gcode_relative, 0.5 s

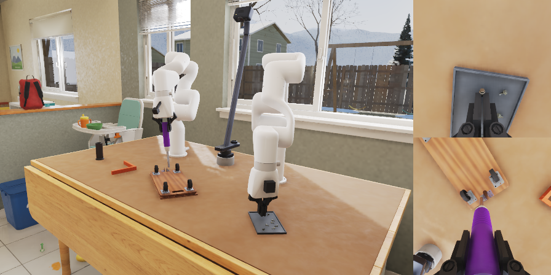R 329 -140 236, 5 16 -99, 41 -90 -12, 31. L 438 479 37, 0 0 -100, -80 60 0, 2. Camera 1305 929 500, -76 -62 -21, -64 77 2

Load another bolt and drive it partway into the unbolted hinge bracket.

T1 G91 G1 X11.9 Y33.7 Z1.6 A-8.3 B2.7 C0.8 S0.0
T2 G91 G1 X-0.1 Y0.2 Z0.0 A0.0 B0.0 C0.0 S0.0
